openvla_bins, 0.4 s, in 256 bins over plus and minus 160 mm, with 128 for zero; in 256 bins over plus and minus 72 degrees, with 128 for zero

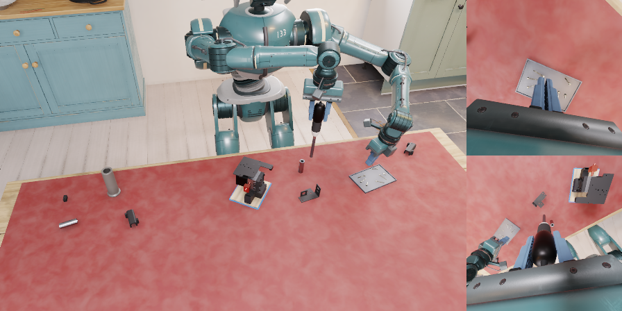R 265 -122 1168, 2 73 68, -98 -11 14, 34. L 502 22 1373, -19 65 74, 82 -31 49, 3. Base. Camera 1029, -1 -74 -68

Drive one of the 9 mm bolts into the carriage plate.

128 128 128 128 128 128 0 106 124 118 150 80 98 12 128 128 128
